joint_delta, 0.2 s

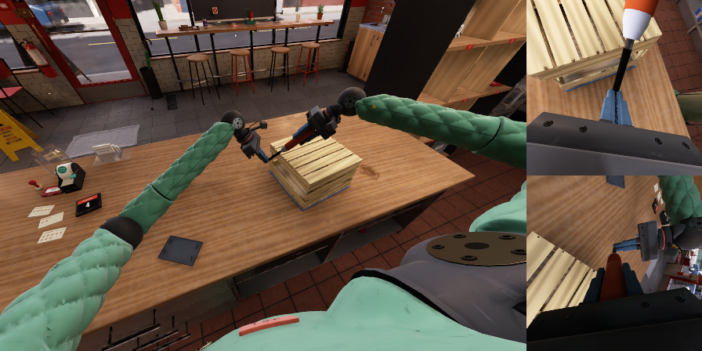R joints 36 82 -39 122 -72 52 -127, 644 -379 1097, 29 64 -71, 30 64 71, 30. L joints 53 6 -58 90 76 -87 134, 698 -264 985, -25 -52 -82, -90 43 0, 2. Torso joints 762. Base. Head -21 46. Camera 138 -37 1522, 64 -25 -73, -36 -93 0

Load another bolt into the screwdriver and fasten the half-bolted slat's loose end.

R498498499500500494500491 L497502502501502503496499 B500500500
